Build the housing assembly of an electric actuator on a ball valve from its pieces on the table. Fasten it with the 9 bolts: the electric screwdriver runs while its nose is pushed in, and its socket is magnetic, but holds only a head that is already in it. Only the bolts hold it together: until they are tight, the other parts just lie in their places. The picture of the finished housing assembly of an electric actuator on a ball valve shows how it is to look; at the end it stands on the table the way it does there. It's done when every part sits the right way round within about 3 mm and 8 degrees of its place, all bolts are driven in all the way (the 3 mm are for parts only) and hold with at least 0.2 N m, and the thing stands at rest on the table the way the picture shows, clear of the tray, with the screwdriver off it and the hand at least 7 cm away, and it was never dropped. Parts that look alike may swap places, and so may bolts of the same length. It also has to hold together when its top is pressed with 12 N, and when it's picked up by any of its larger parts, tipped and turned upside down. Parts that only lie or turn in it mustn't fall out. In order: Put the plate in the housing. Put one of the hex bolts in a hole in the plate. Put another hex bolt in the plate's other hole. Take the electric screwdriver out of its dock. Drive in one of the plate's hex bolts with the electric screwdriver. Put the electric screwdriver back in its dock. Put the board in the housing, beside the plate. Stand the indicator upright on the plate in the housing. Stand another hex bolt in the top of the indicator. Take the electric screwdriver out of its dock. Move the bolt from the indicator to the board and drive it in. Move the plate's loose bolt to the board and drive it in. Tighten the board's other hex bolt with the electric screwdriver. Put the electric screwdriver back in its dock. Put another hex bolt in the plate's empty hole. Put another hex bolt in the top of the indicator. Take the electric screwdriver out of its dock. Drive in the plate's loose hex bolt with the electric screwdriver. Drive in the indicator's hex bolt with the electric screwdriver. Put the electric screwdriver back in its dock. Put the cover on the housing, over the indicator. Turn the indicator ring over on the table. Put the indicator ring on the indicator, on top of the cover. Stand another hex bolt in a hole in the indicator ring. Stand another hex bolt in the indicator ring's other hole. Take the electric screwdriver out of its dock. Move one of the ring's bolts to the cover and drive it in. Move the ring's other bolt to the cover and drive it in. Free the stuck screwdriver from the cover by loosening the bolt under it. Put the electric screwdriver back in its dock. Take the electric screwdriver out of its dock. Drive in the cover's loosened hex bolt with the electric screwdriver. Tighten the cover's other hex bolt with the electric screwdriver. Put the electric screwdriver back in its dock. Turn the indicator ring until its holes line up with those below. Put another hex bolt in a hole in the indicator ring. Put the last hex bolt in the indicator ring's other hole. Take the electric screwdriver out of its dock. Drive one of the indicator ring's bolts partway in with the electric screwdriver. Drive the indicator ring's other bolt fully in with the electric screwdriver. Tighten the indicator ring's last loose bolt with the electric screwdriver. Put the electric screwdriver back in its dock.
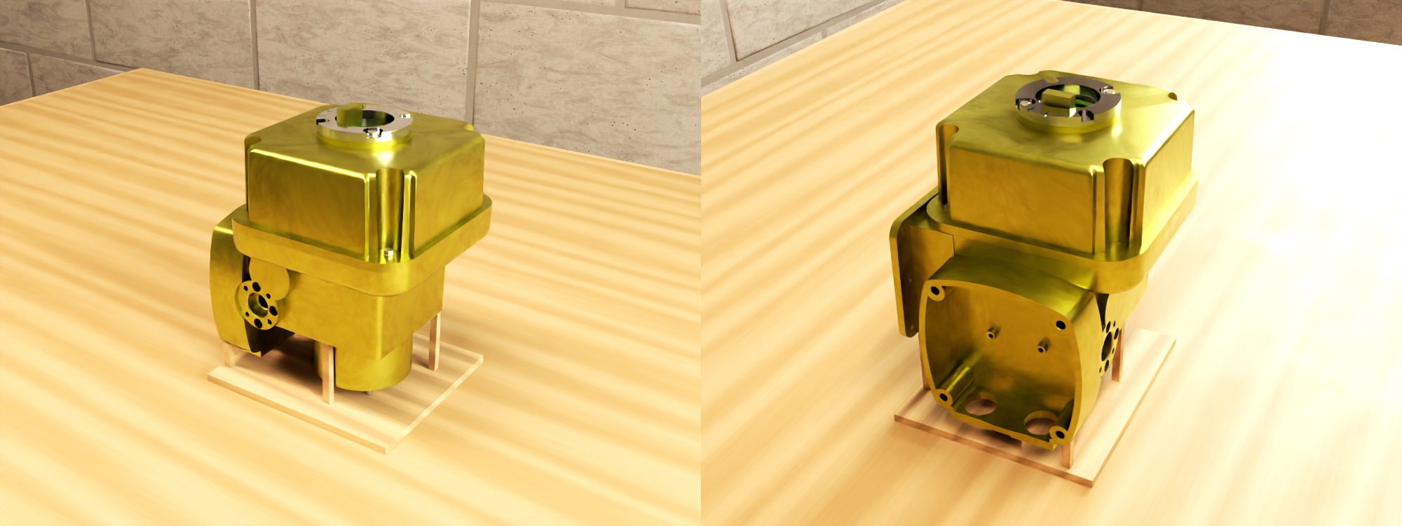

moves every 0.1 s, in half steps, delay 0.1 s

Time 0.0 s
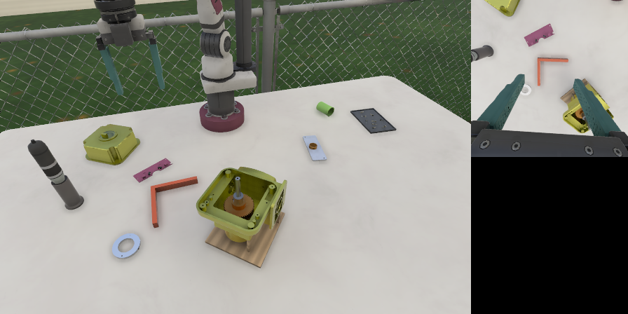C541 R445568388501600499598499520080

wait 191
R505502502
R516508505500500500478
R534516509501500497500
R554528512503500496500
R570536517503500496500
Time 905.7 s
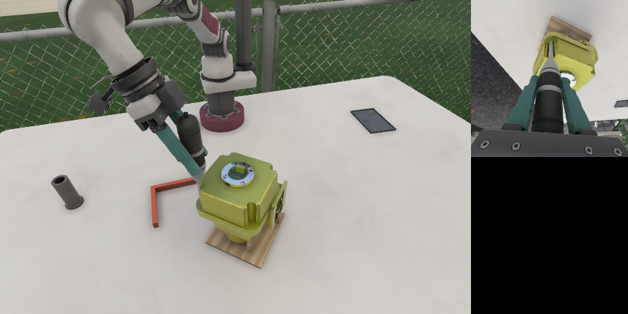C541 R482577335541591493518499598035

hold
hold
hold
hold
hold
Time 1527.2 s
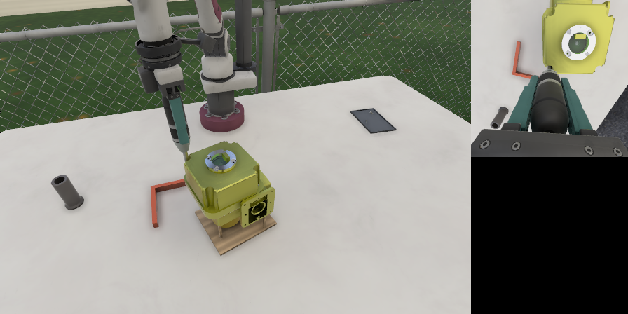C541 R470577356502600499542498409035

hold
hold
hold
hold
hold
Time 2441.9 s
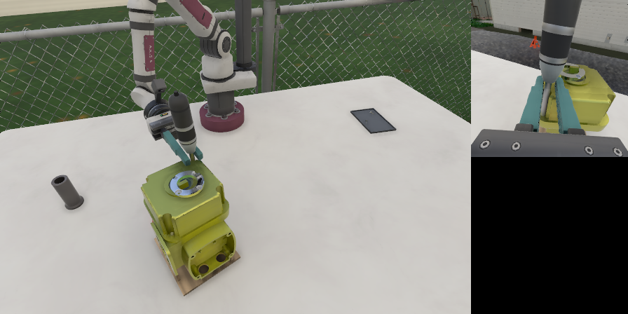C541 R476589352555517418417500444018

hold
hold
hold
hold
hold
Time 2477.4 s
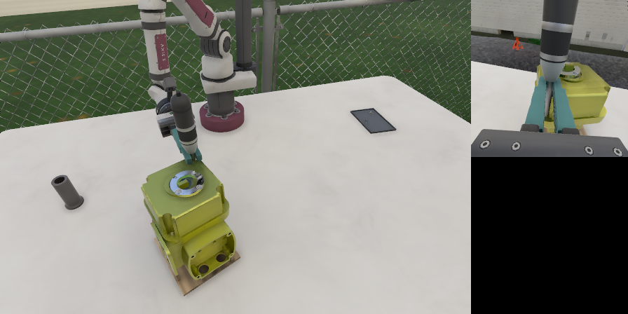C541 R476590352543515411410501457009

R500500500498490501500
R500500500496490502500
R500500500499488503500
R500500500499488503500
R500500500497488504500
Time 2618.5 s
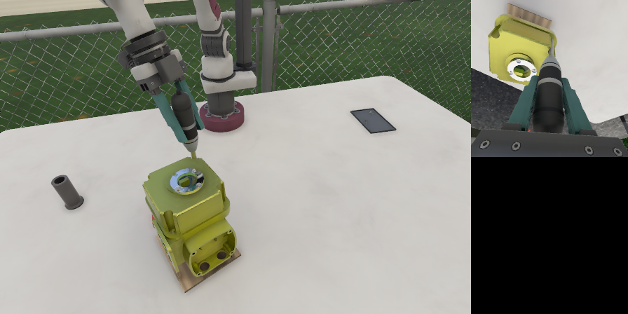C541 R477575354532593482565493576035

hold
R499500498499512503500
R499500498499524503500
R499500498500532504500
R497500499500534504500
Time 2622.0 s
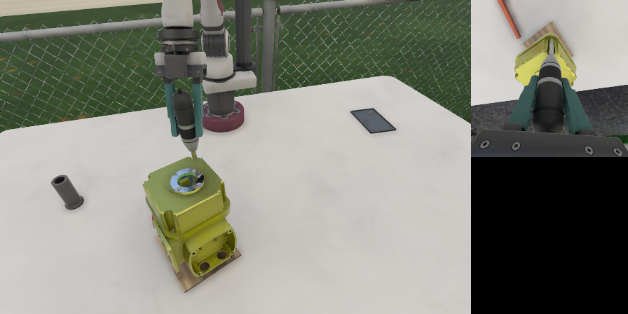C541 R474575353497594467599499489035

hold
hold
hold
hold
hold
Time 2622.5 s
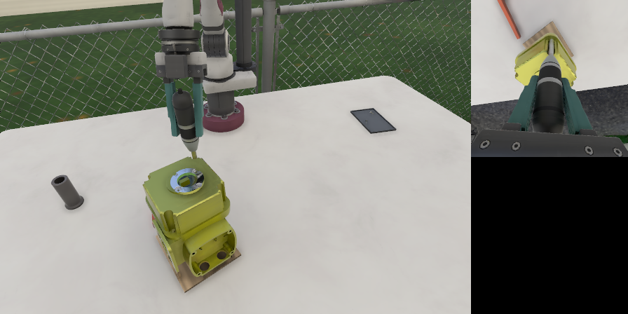C541 R474575353497594467599499488035

R500502500500506504500
R500500500501520506500
R498500501501530506500
R496500502501532506500
R496502502501532506500
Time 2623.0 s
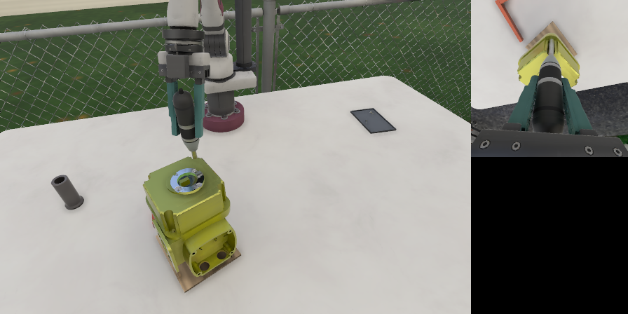C541 R474575353491594468596500473035

R496500502499534507500
R496500502499534507500
R498500501502532508500
R498500501501526506500
hold
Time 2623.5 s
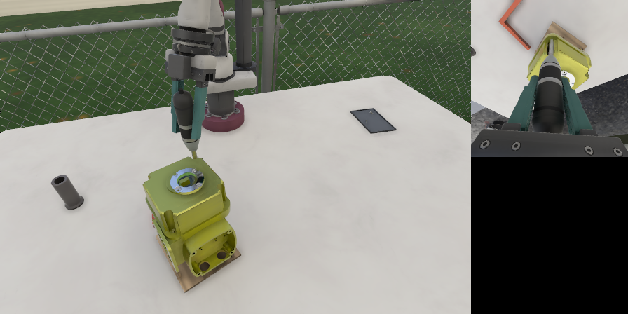C541 R474575354480594474584503446035

hold
hold
hold
hold
hold
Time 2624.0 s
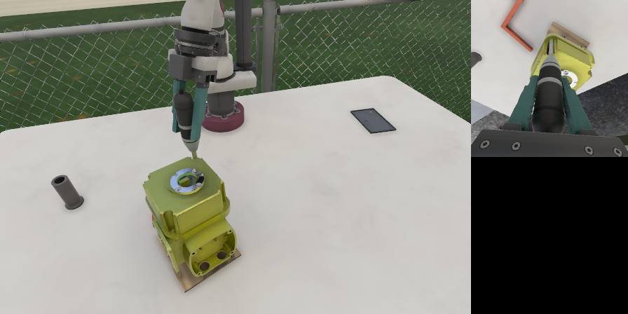C541 R473575354479594474582503443035

hold
hold
hold
hold
hold
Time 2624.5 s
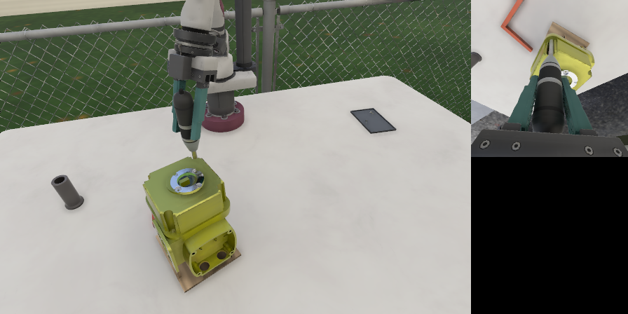C541 R473575354480594474582502443035

hold
hold
hold
hold
hold
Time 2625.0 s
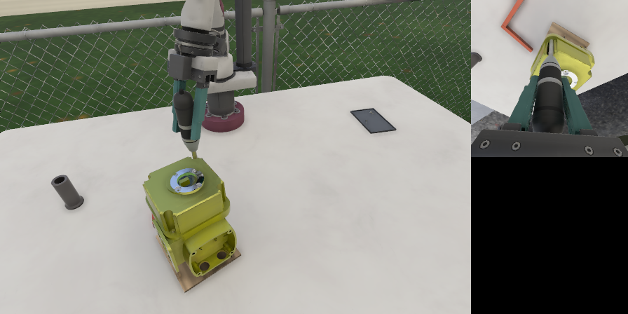C541 R473575354479594474582503443035

hold
hold
hold
hold
hold
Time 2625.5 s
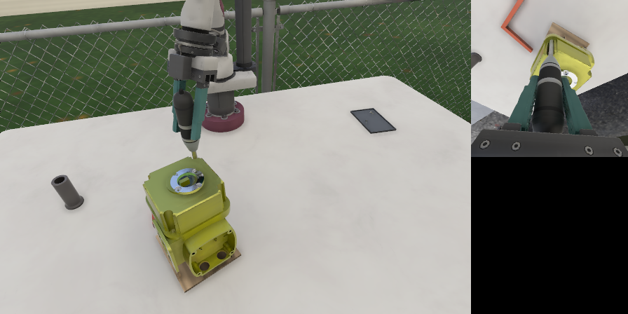C541 R474575354480595475582503443035

hold
hold
hold
hold
hold
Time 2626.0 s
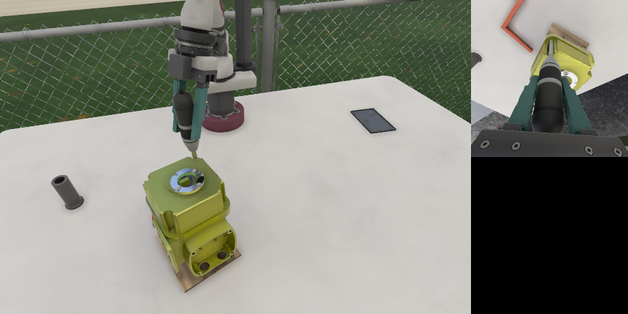C541 R474575354480595475582503443035

hold
hold
R497502499498500505500
R499500498
R499500498
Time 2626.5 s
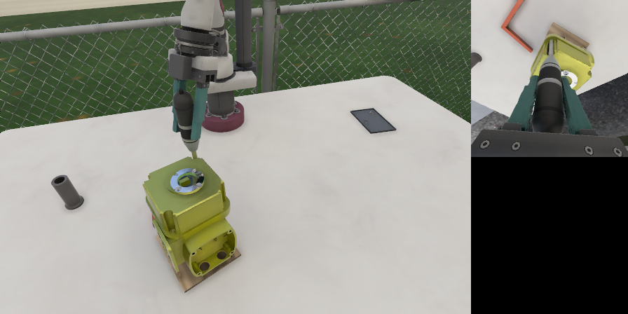C541 R474575354480595475582502443035

hold
hold
hold
hold
hold
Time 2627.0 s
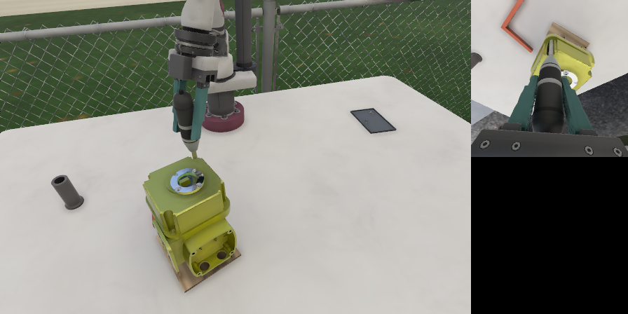C541 R474575354479595475582503443035

hold
hold
hold
hold
hold
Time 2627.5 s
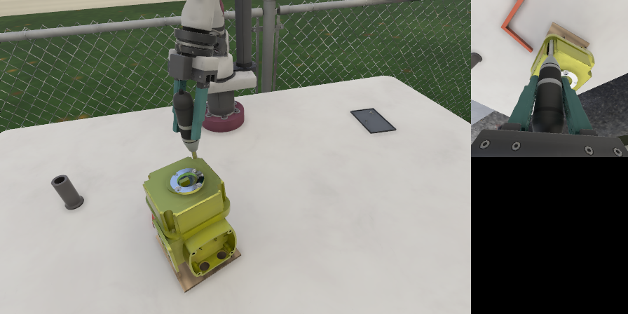C541 R474575354479594475582503443035

hold
hold
hold
hold
hold
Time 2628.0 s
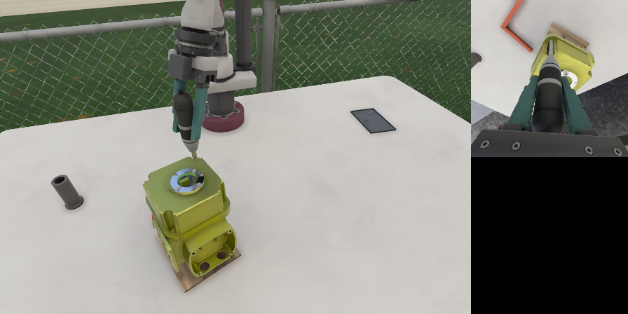C541 R474575354479594474582503443035

hold
hold
hold
hold
hold
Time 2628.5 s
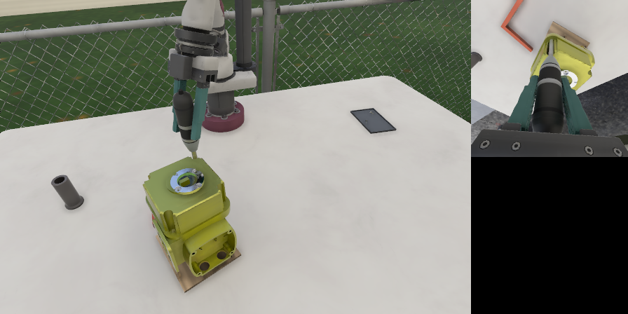C541 R474575354479594474582503443035

R497500499502514504500
R496498500505528504500
R496498500503536505500
R495498503503538505500
R497498504501538506500
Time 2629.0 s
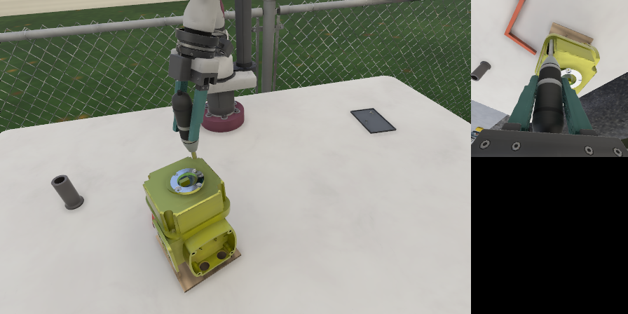C541 R473575354474595480569504428035

R497498504501538506500
R497500504502538508500
R497498504502538508500
R497500504502536508500
R499498503501536506500
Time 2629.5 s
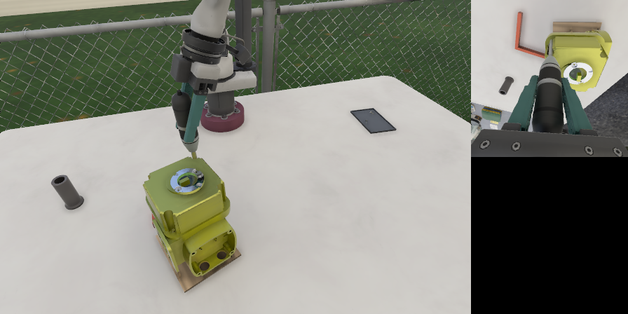C541 R472575355467594492540506408035

R499498503502538508500
R499498503501538506500
R498498505501538506500
R498498505501536506500
R500500504501536506500
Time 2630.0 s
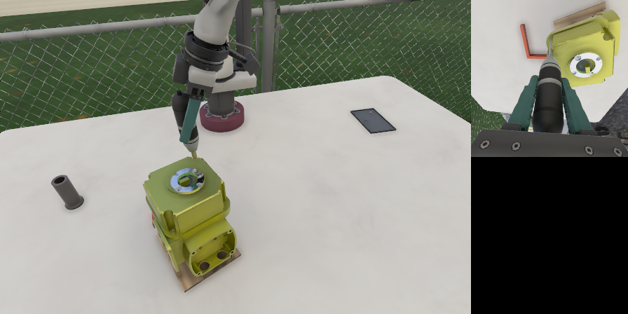C541 R472574356463593505506508400035

R502500504499536507500
R501500502500524504500
hold
hold
hold
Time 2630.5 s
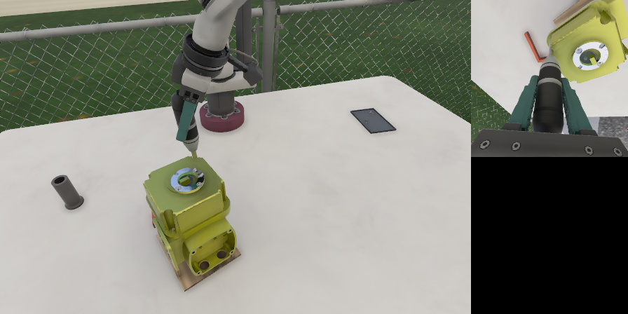C541 R472574356463592513485508401035

hold
hold
hold
hold
hold
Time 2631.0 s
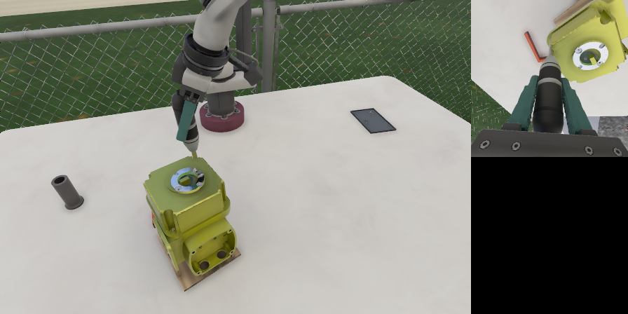C541 R472574356463592513485508402035

hold
R502502499499494503500
R504502498499480503500
R504500498501466502500
R504500498501460502500
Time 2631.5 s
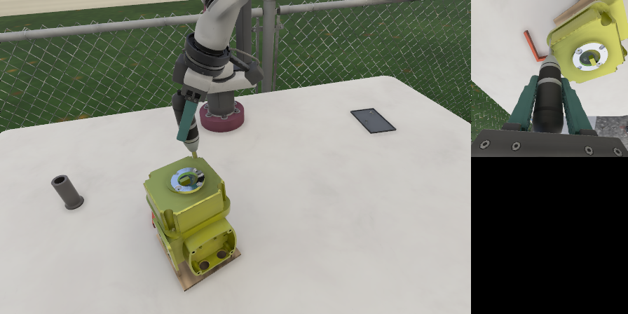C541 R472574356462592509494507400035

R504502498501462502490
R504500498502460504490
R505500497502460504490
R504502498503460501500
R505502497504462503500
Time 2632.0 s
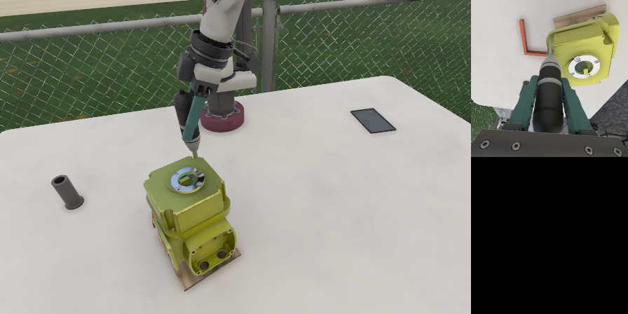C541 R473574356461592495528506404035

R506500499502462504500
R506502499502460504500
R504502500504460503500
R504500500502462504500
R504502500502460504500
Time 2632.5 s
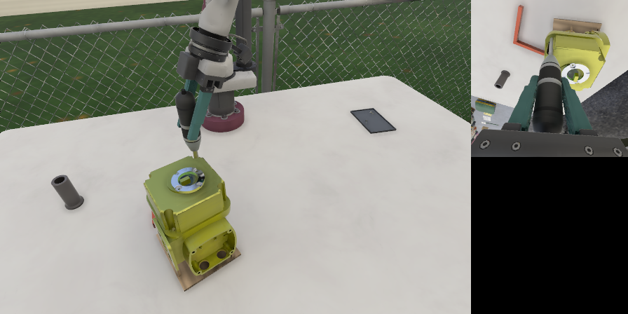C541 R474574355466592482558506419035

R504502500502460504500
R504500500503460505500
R505502502503466505500
hold
hold
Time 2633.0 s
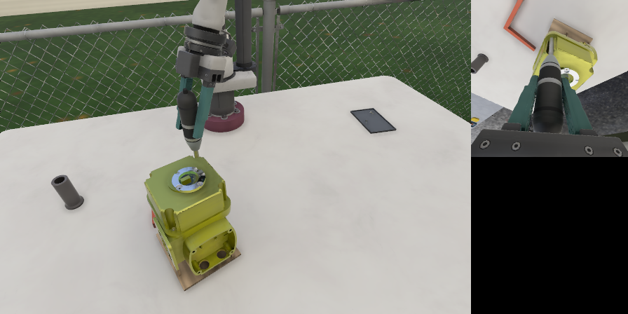C541 R475574355474592472580505441035

hold
R499502503501498506500
hold
hold
hold
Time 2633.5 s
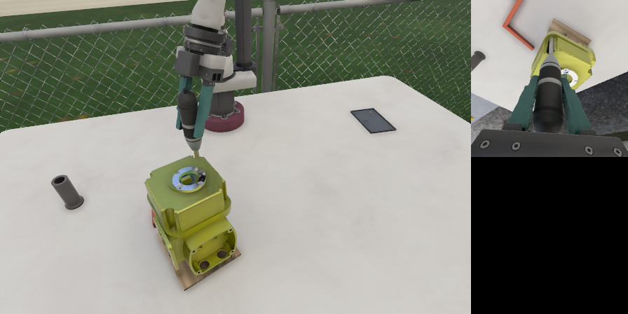C541 R475574355474593472581504441035

hold
R500502500
R500500500501488506500
R499498498501472506500
R502498499501462506500
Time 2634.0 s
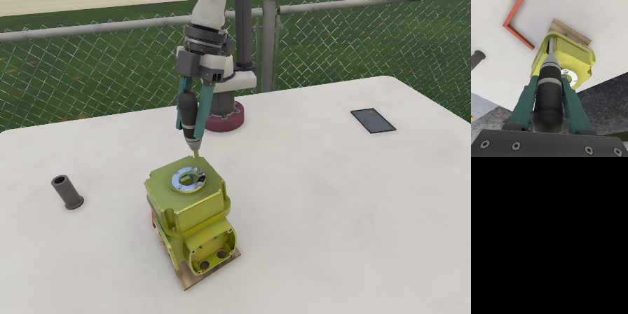C541 R475574355476593471584504446035

R502498499500460509500
R503498501500460509500
R502500499500462509500
R502500499500462509500
R503500501502462508500
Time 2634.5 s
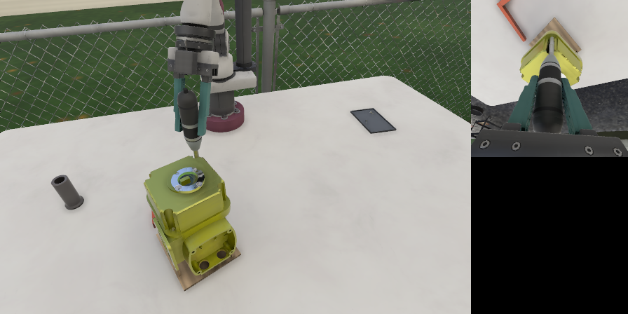C541 R476574354488593464597503477035

R503500501500460509500
R501500502500462509500
R501500502502462508500
R501500502500462509500
R501500502499462510500
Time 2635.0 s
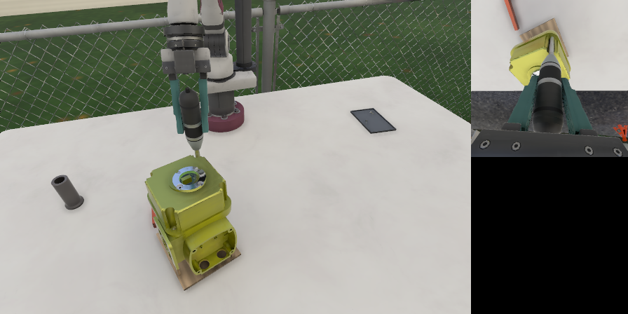C541 R477574354502593463599502512035

R501500502500462509500
R498500501499462510500
R499500503499462510500
R498500501499472510500
hold
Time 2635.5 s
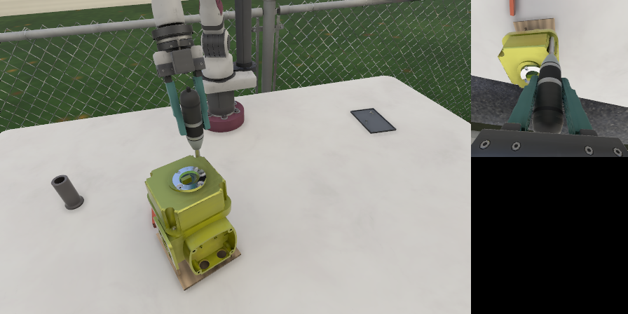C541 R479574355515593466590501544035

hold
hold
hold
R497500499497498511500
hold
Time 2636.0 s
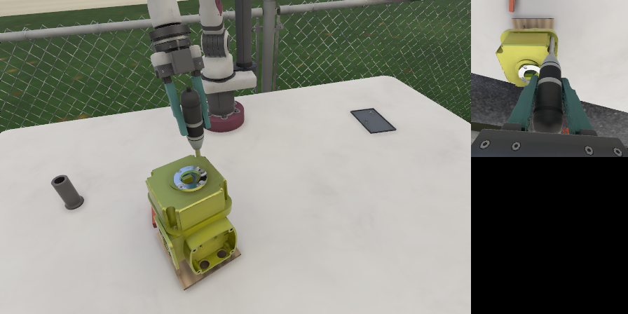C541 R478574355516593467589501546035

R496500500
hold
hold
hold
R498500501497488511500
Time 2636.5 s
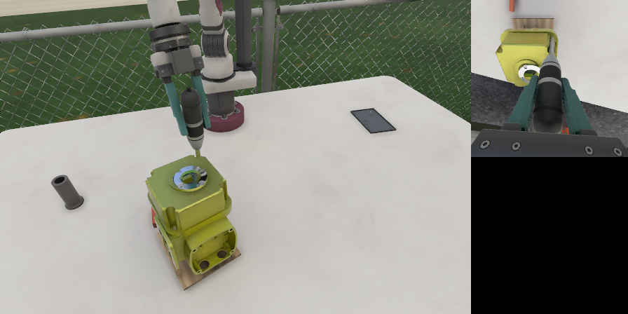C541 R478574355516593467589501546035

R500500504497474511500
R501502506497464511500
R499500503497464511500
R499500503497464511500
R499500503497464511500
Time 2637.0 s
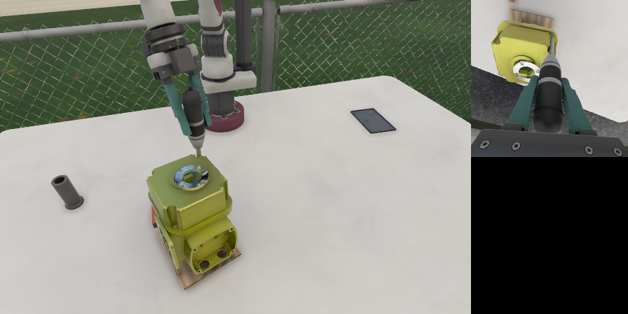C541 R480574356524593472574501567035

R496500502495466512500
R496500502496466509500
R496500502496464509500
R496500502495464512500
R497500504495466512500
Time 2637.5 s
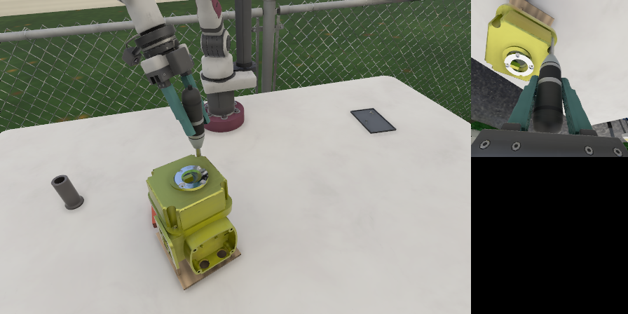C541 R480574357533593482549500587035

R496500502494466510500
R496500502494466510500
R496498502494464510500
R496498502493464508500
R496498500491466509500
